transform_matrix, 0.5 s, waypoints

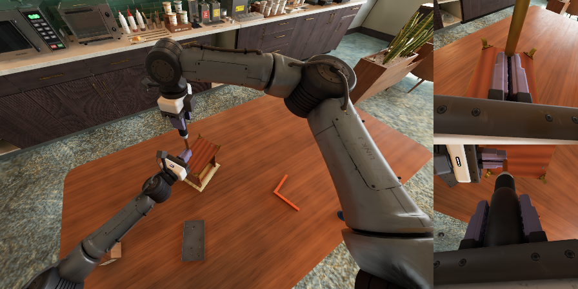R 568 -86 437, 1 1 -100, 73 -69 0, 34. L 567 -73 258, 56 -83 -4, -83 -56 0, 2. Base. Head -27 54. Camera 225 -33 761, 52 -27 -81, -45 -89 0
right matrix: 0.686 0.727 0.005 0.568 0.727 -0.686 0.007 -0.086 0.009 -0.001 -1.000 0.437; gripper: 0.034
left matrix: 0.022 -0.830 0.557 0.567 -0.034 -0.558 -0.829 -0.073 0.999 -0.001 -0.040 0.258; gripper: 0.002
base: 0.000 0.000 0.000
head: -0.471 0.942

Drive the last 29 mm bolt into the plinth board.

right matrix: 0.687 0.727 0.007 0.568 0.727 -0.687 0.012 -0.086 0.013 -0.003 -1.000 0.436; gripper: 0.000
left matrix: 0.022 -0.830 0.557 0.567 -0.034 -0.558 -0.829 -0.073 0.999 -0.001 -0.040 0.260; gripper: 0.022
head: -0.473 0.941
